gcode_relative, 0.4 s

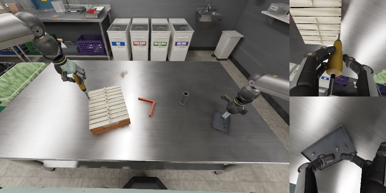R 536 -518 28, 0 0 -100, 56 -83 0, 12, tips 0 -16 129, 23 103 129, 0 14 130, -23 102 129. L 627 396 253, 25 1 -97, -27 96 -6, 30, tips 0 20 143, 23 -13 144, 0 -28 146, -23 -16 145. Base. Camera 132 0 676, 66 1 -75, 2 -100 0

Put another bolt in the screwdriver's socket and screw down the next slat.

T1 G91 G1 X0.0 Y0.0 Z0.0 A0.0 B0.0 C0.0 S11.8
T2 G91 G1 X-0.3 Y0.2 Z-0.3 A0.0 B0.0 C0.0 S15.9
